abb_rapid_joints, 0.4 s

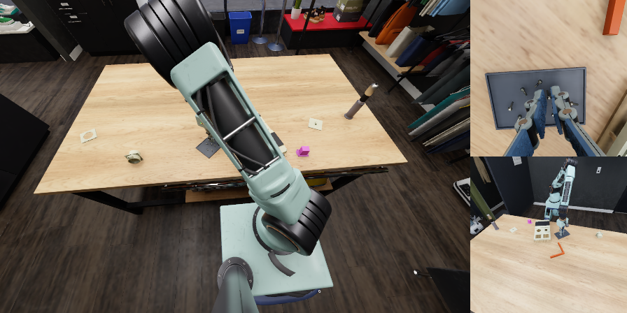R joints -46 44 -28 105 31 39 123, 475 197 790, 0 0 -100, 83 -55 0, 10. Torso joints 309. Base. Camera -14 129 1428, 50 -5 -87, -9 -100 0
MoveAbsJ [-45.9,43.7,-28.4,105.0,31.2,38.9,123.1], vmax, fine, tool0;
g_MoveTo 10.3;
Set_torso [308.7];
Set_base [0.0,0.0,0.0];

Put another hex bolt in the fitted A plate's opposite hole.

MoveAbsJ [-45.8,44.5,-28.0,104.7,31.6,38.5,123.0], vmax, fine, tool0;
g_MoveTo 10.4;
